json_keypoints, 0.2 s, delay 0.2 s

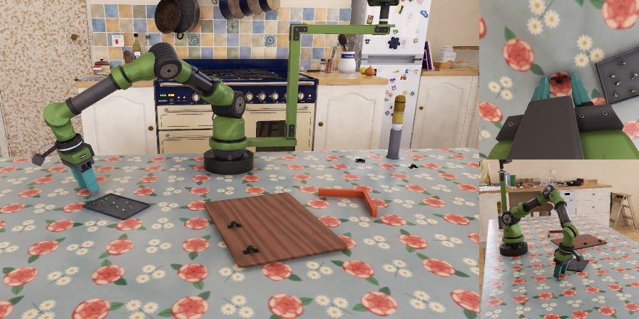R 186 -413 17, -19 21 -96, 73 68 1, 44. Camera 1259 -83 433, -95 9 -31, 9 100 1
{"arm": {"points": [208.1, -437.9, 132.4, 162.6, -434.7, 16.9, 208.9, -391.1, 17.4]}}

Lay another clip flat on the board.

{"arm": {"points": [208.6, -437.9, 132.9, 170.7, -427.1, 17.7, 201.0, -398.7, 17.9]}}
